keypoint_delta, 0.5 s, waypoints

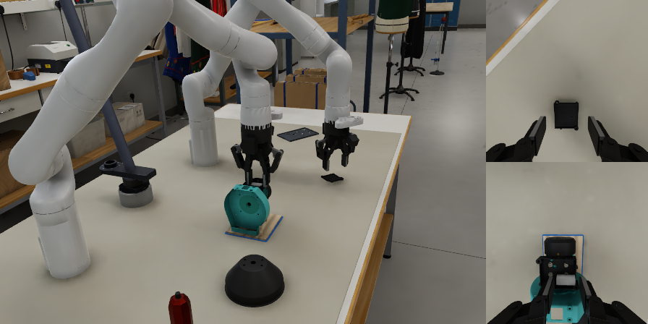R 10 458 969, -2 100 0, 91 2 -40, 36. L 260 539 1214, 0 100 0, -92 0 -39, 60. Camera 605, -2 39 92, 100 6 0

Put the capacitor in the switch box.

R500499500506500498497499502
